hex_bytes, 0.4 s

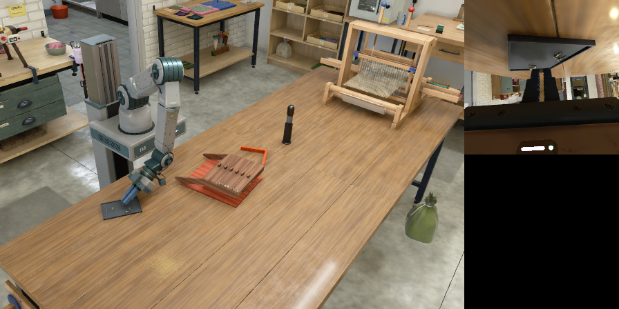R -372 1068 1254, -61 58 -54, 66 -1 -75, 6. Base. Camera 1863, 2 55 83, 100 -4 0

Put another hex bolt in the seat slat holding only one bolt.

8D69894D8916AEF90CFFD800800800
